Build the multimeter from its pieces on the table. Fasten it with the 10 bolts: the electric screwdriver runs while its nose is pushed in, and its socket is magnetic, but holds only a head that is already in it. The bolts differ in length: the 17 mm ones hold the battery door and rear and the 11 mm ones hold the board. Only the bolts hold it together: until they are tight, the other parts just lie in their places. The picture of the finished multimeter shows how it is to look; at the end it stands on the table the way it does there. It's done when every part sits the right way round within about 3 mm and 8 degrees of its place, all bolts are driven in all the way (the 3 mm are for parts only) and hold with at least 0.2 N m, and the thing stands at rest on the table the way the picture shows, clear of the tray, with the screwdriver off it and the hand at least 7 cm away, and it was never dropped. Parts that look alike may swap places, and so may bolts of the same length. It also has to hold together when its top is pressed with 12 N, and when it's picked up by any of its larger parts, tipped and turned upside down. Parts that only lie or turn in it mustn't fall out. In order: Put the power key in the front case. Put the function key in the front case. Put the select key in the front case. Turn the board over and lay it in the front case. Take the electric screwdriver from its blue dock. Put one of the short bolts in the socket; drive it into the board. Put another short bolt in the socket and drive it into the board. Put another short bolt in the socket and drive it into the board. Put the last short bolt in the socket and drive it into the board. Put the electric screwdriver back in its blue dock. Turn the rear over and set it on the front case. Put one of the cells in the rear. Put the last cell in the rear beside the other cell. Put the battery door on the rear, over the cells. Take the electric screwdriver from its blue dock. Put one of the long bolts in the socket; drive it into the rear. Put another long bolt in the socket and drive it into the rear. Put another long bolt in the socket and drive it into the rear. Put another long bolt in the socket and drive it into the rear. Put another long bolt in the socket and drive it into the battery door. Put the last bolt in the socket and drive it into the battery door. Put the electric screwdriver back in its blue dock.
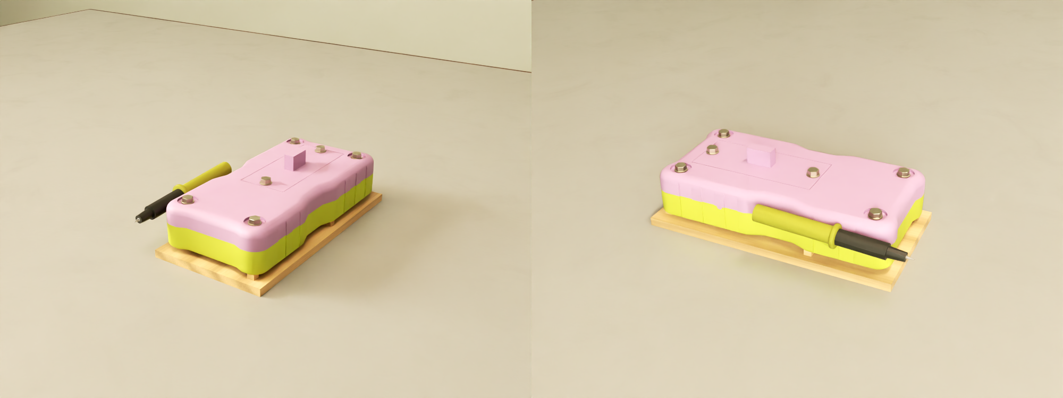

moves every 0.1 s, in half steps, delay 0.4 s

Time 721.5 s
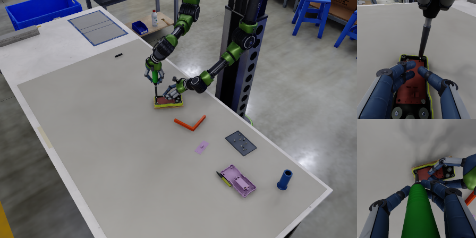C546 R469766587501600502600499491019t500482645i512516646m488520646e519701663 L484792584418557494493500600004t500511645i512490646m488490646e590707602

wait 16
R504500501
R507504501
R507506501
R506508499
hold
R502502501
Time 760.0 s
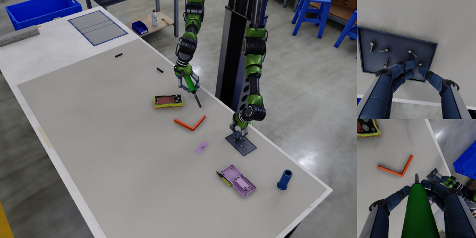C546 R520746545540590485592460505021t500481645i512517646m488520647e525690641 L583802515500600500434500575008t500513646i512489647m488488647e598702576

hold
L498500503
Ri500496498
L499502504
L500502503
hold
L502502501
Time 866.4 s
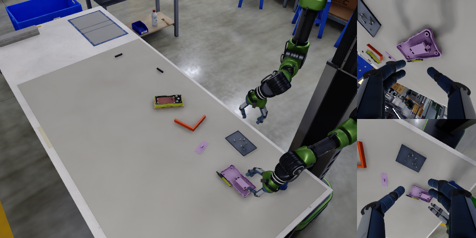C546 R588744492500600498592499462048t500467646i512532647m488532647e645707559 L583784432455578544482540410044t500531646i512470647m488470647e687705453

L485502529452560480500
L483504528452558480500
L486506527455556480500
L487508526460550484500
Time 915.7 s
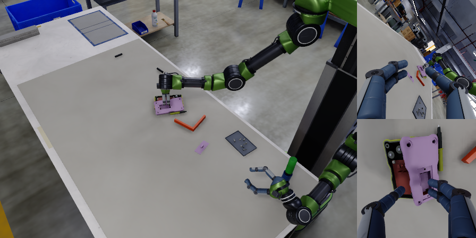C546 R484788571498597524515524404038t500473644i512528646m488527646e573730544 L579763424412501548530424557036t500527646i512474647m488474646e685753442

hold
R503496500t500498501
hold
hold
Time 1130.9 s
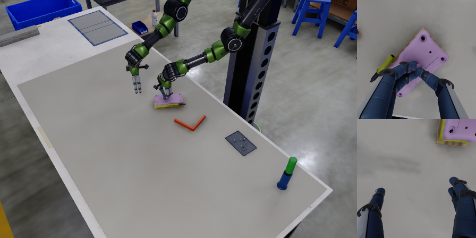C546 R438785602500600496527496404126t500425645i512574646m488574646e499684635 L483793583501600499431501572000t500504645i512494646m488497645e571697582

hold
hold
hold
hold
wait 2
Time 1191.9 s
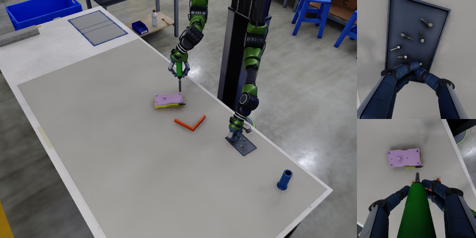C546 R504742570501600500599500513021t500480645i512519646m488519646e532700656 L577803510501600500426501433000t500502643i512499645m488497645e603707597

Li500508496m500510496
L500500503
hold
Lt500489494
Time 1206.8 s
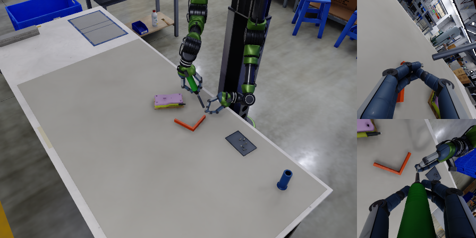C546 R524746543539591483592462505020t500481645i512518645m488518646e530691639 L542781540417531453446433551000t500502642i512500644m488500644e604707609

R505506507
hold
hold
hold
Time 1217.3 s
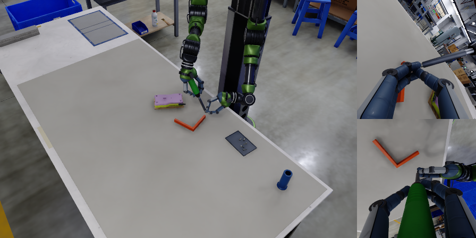C546 R526751543539590482584473547020t500481645i512518646m488518646e530696647 L542781540417531453446433551000t500501642i512500644m488500644e604707609

R499500502529564489500
R500498503529562489500
R503498502530564488500
R502496504529562489500
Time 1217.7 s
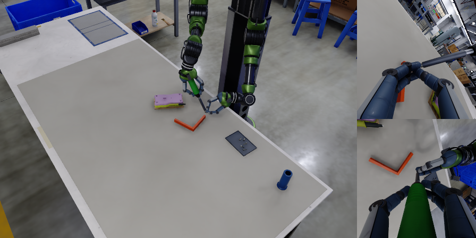C546 R526752544539590483592462509020t500481645i512518646m488518646e530692641 L542781540417531453446433551000t500501642i512500644m488500644e604707609

R502498504526556490500
R501498506519540492500
R499498504503504500500
R499498504487470507500
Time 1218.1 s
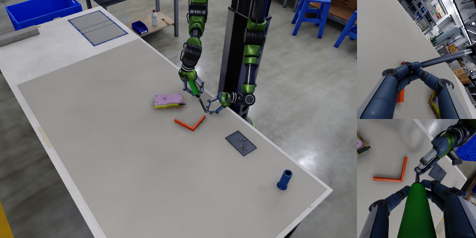C546 R526752544540590483585457468020t500481645i512518646m488518646e529686633 L542781540417531453446433551000t500501642i512500644m488500644e604707609

R499498502476446511500
R499496502472440513500
R500496503472440513500
R500498503475448513500
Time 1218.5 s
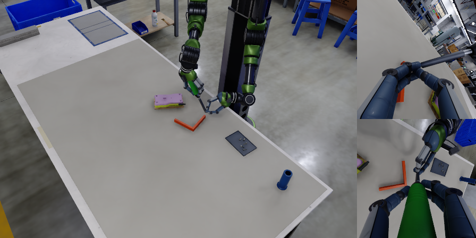C546 R526752544540590484580457459020t500481645i512518646m488518646e529685631 L542781540417531453446433551000t500501642i512500644m488500644e604707609

R500500503483466509500
R502500501
hold
hold
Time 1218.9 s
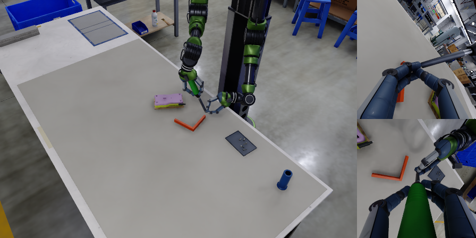C546 R526752544539590483591460497020t500481645i512518646m488518646e530690638 L542781540417531453446433551000t500501642i512500644m488500644e604707609

hold
hold
hold
hold
R500500503
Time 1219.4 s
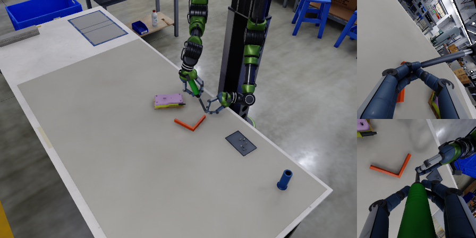C546 R526752544539590483592461504020t500481645i512518646m488518646e530691640 L542781540417531453446433551000t500501642i512500644m488500644e604707609

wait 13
Lt500482489i500515492m500515492
Lt500487493i500511495m500510495
Lt500492496i500507497m500507497
Lt500494497i500505498m500505497
Lt500496498i500503499m500504498
Lt500497499i500503499m500504498
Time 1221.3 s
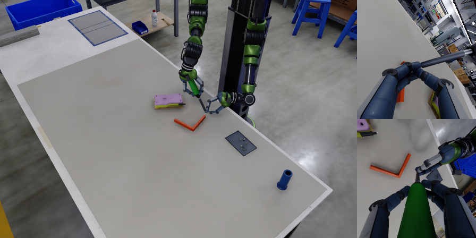C546 R526752544539590483592461504019t500481645i512518646m488518646e530692640 L542781540417531453446433551000t500501643i512500644m488499645e604707609

L502500501i500502499m500504498
L502504501t500498499m500503499
L503508500t500499499i500501499
L506514499t500499500m500502499
L507516498
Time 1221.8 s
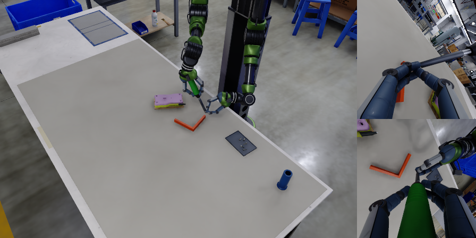C546 R526752543539590482592461504020t500481645i512517646m488518646e530692640 L542781540417531453446433551000t500502643i512500645m488498646e604707609

L508518499i500501500
L506514499i500501500
hold
L500502503t500499500i500499500m500502499
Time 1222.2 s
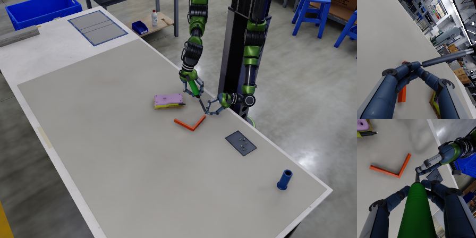C546 R526752543539591482592462504020t500481645i512517646m488518646e530692640 L543784539417531453446433551000t500504644i512499645m488497646e604707605

L500500503
hold
Lt500500499
Lt500500499
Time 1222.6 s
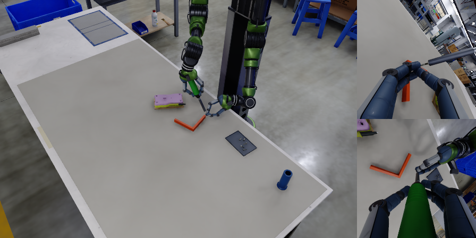C546 R526752544539591482592462504020t500481645i512517646m488518646e530692640 L544785539417531453446433551000t500503644i512499645m488497646e604707602

hold
Lt500498500i500501500m500503499
hold
hold
Lt500499500i500499500m500502499
Lt500501500m500501499
hold
Lt500500499m500502499
Lt500498499i500501500m500503499
hold
hold
hold
hold
Lt500499500
hold
Lm500502499
Lt500499500i500499500
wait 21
R499494504
R496490505
R490484510502500501500 L499498504500502500500
R479482517 L495498506500504497500
R460484535505502507500 L481498518498510493500t500501500i500499501m500500499
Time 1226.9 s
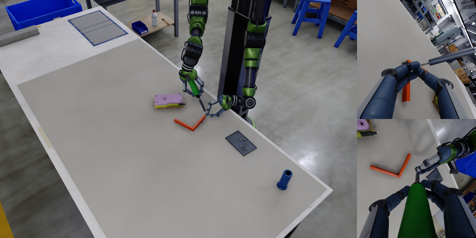C546 R526752543539591482592462504020t500481645i512517646m488518646e530692640 L544786539417531453446433551000t500503644i512498645m488497646e604707602

R441488553506502512500 L461496533496520489500t500505501i500495501m500497500
R423496569508504516500 L440496554492532484500t500508501i500493501m500494500
R412502576508504519500 L422496571492542481500i500493501m500494501
R410508579510506520500 L411498581490548477500
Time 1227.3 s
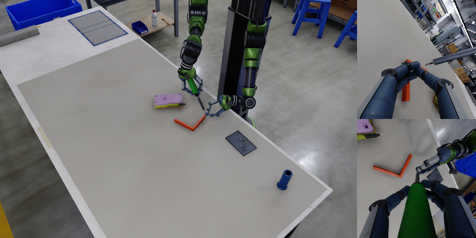C546 R523750546537591483593463504020t500481645i512517646m488518646e529692641 L543786540417532455446434552000t500503644i512498645m488496646e604707602

R408510578511504521500 L407500582491550475500
R410510577511504521500 L406502581491550475500
R408510575511504521500 L404502577491550475500
R407512577511506521500 L402500573491552475500
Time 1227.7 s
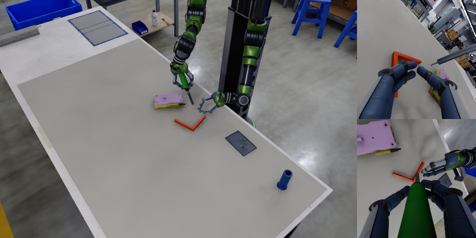C546 R508750558527595487596472500019t500481645i512517646m488518646e527697650 L530786550413540472452442566003t500510645i512491647m488491646e605707606

R405512576511506521500 L402498576490552474500
R404514574511506521500 L403498579489552476500
R405514573511504521500 L403498584490550477500
R418520563509504517500 L405496583491550475500
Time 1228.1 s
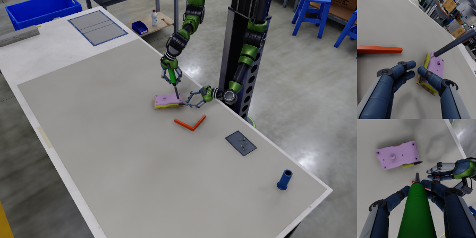C546 R492753571515599493599485495019t500481645i512517646m488518646e526700657 L514787564415552495466452581004t500511645i512490647m488490647e604707604

R436524552506502515500 L409494581493548477500
R460528535504502511500 L423496566493540479500
R478524518 L442498548495530486500
R492516507 L467500530496518492500
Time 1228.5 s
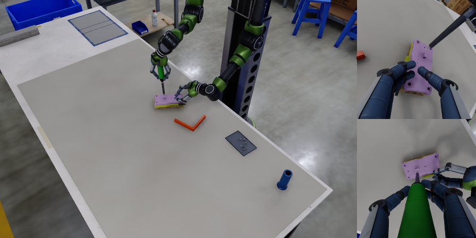C546 R475756584503600499600497492019t500481645i512517646m488518646e524702662 L497787579425564516486462591004t500511645i512490647m488490647e596707597

hold
hold
R503496502
hold
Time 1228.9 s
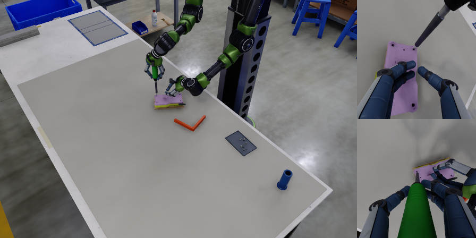C546 R469761588498600501600502491019t500481645i512517646m488518646e524702664 L486787588436572527501466594004t500511645i512490647m488490647e584704592

hold
L500498500
hold
hold
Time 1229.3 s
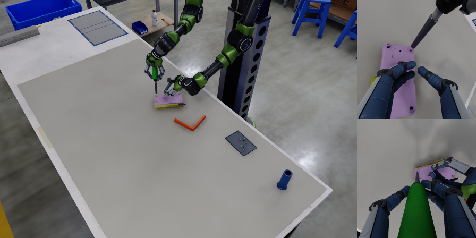C546 R469761588498600501600502491019t500481645i512517646m488518646e524702664 L486787589437572527502466594004t500511645i512490647m488490647e583704592

hold
hold
hold
hold
hold
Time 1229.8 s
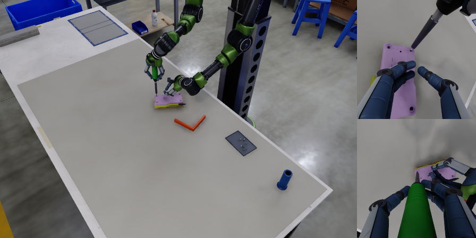C546 R469761588498600501600502491019t500481645i512517646m488518646e524702664 L485787589437572527502466594004t500511645i512490647m488490647e583704592

hold
hold
hold
hold
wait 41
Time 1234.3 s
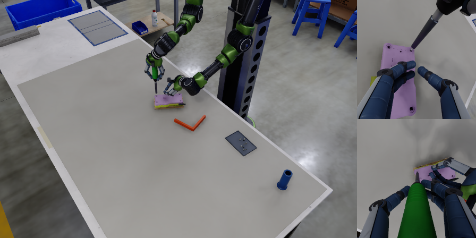C546 R469761588498600501600502491019t500481645i512517646m488518646e524702664 L485787589437572527502466594004t500511645i512490647m488490647e583704592

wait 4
R500500503
R498502503
R498504503
R500502503
hold
Rt500528486
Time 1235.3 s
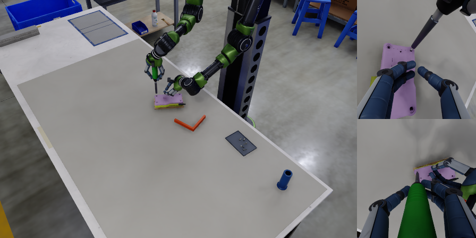C546 R469761588498600501600502491019t500481645i512517646m488518646e524702664 L485787589437572527502466594004t500511645i512490647m488490647e583704592

hold
R500498503
hold
hold
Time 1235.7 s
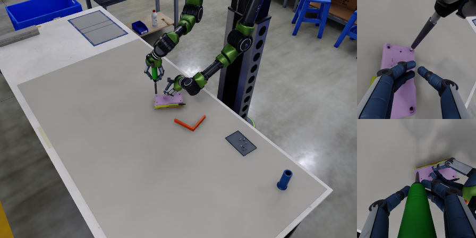C546 R469762588498600501600502491019t500481645i512517646m488518646e524702664 L485787589437572527502466594004t500511645i512490647m488490647e583704592

hold
hold
R502498501
hold
R503500502
hold
R502500501
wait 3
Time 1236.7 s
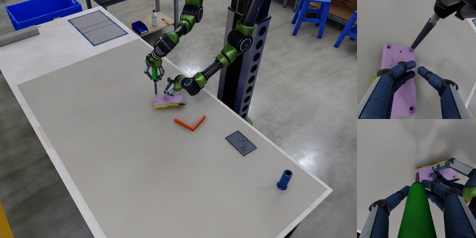C546 R469763588498600501600502491019t500481645i512517646m488518646e524702664 L485787589437572527502466594004t500511645i512490647m488490647e583704592

R503498500
hold
R504498501
R503498502
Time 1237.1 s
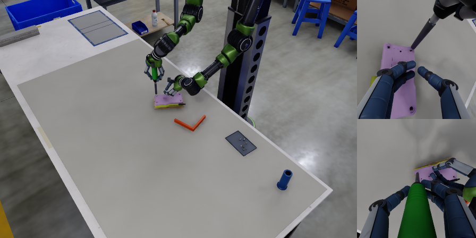C546 R469763588498600501600502491019t500481645i512517646m488518646e524702664 L485787589437572527502466594004t500511645i512490647m488490647e583704592

hold
R502496504
R501496506
R499498504
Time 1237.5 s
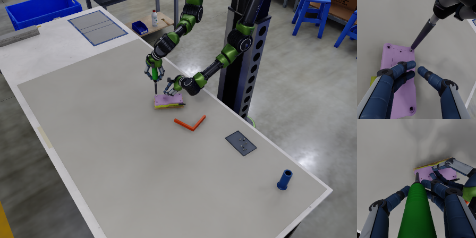C546 R469763588498600501600502491019t500481645i512517646m488518646e524702664 L485787589437572527502466594004t500511645i512490647m488490647e583704592

hold
R499500502
R499498502
R499498502
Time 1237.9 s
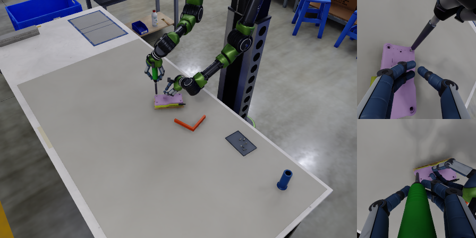C546 R469763588498600501600502491019t500481645i512517646m488518646e524702665 L485787589437572527502466594004t500511645i512490647m488490647e583704592

R500498500
hold
R503498500
hold
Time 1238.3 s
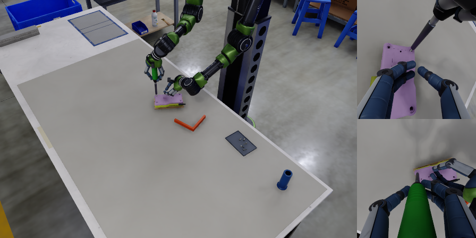C546 R468763588498600501600502491019t500481645i512517646m488518646e524702664 L485787589437572527502466594004t500511645i512490647m488490647e583704592

hold
hold
hold
hold
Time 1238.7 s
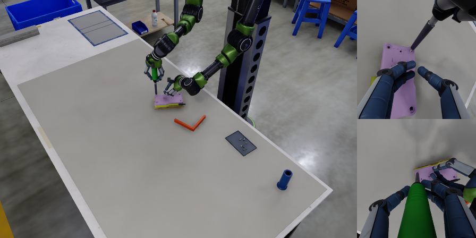C546 R469763588498600501600502491019t500481645i512517646m488518646e524702664 L485787589437572527502466594004t500511645i512490647m488490647e583704592

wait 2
R502498501
R502500501
R502502501
R500502503
R500502503
R502504504i500478490
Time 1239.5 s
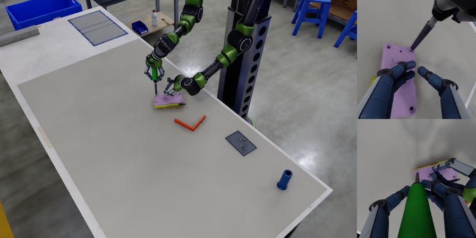C546 R469763588498600501600502491019t500481645i512517646m488518646e524702664 L485787589437572527502466594004t500511645i512490647m488490647e583704592

R503504502
R503504502
R502504501
R500504503
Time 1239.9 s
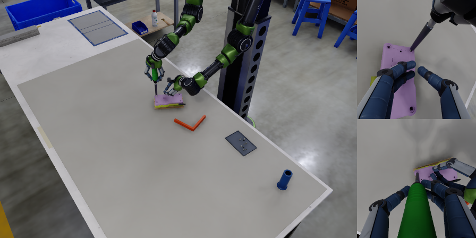C546 R469764588498600501600502491019t500481645i512517646m488518646e524702664 L485787589437572527502466594004t500511645i512490647m488490647e583704592

R502496501
hold
hold
R500498503
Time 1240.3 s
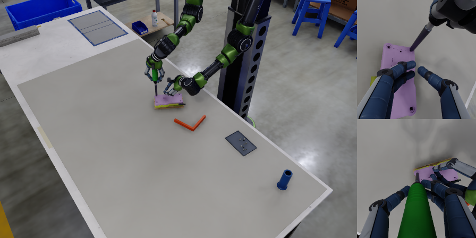C546 R469765588498600501600502491019t500481645i512517645m488518646e524702664 L485787589437572527502466594004t500511645i512490647m488490647e583704592

hold
hold
hold
hold
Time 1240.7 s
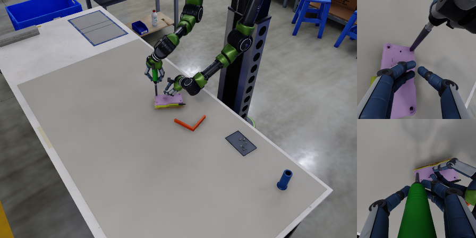C546 R469765588498600501600502491019t500481645i512517645m488518646e524702664 L485787589437572527502466594004t500511645i512490647m488490647e583704592

R500502503
R500508503
R500514503
R502514501
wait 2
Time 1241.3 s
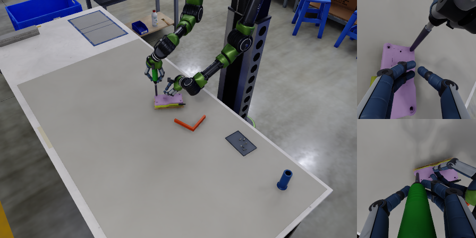C546 R469766588498600501600502491019t500481645i512517645m488518646e524702664 L486787589437572527502466594004t500511645i512490647m488490647e583704592

R500508503
hold
R502508504
R502510504
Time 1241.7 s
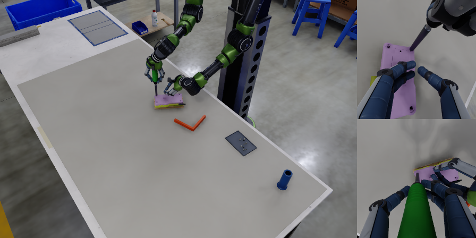C546 R469766588498600501600502491019t500481645i512517645m488518646e523702664 L486787589437572527502466594004t500511645i512490647m488490647e582704592

hold
Ri500479491
hold
hold
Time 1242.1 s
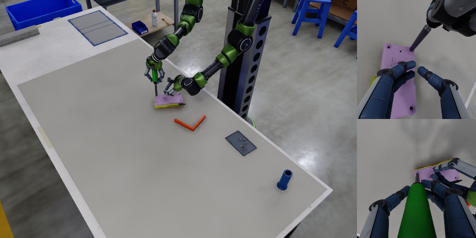C546 R469766588498600501600502491019t500481645i512517645m488518646e523702664 L486787589437572527502466594004t500511645i512490647m488490647e582704592

R502510504
hold
R502510504
hold
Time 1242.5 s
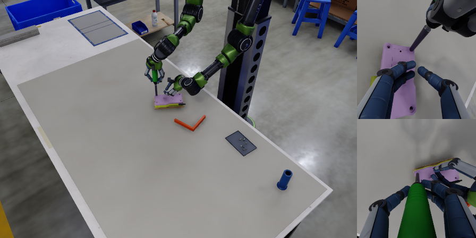C546 R469767588498600501600502491019t500481645i512517645m488518646e523702664 L486787589437572527502466594004t500511645i512490647m488490647e582704592

hold
R500510503
hold
R502510504
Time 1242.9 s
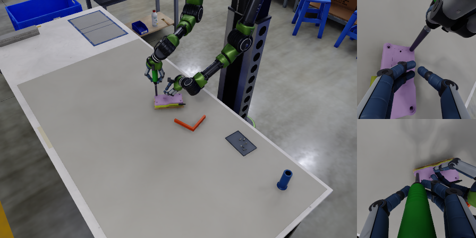C546 R469767588498600501600502491019t500481645i512517645m488518646e523702664 L486787589437572527502466594004t500511645i512490647m488490647e582704592

R502510504
hold
hold
R502510504
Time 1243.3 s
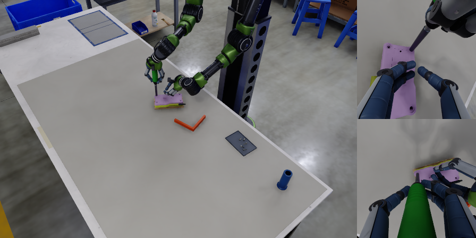C546 R469767588498600501600502491019t500481645i512517645m488518646e523702664 L486787589437572527502466594004t500511645i512490647m488490647e582704592

hold
R502510504
hold
hold
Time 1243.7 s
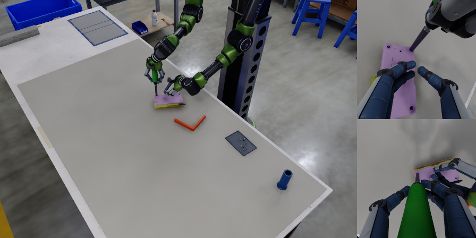C546 R469767588498600501600502491019t500481645i512517645m488518646e523702664 L486787589437572527502466594004t500511645i512490647m488490647e582704592

R502510504
hold
R502512504
hold
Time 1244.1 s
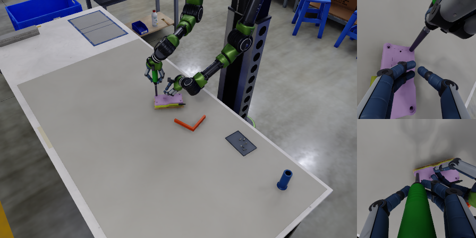C546 R469767588498600501600502491019t500481645i512517645m488518646e523702664 L486787589437572527502466594004t500511645i512490647m488490647e582704592

hold
R500510503
hold
hold
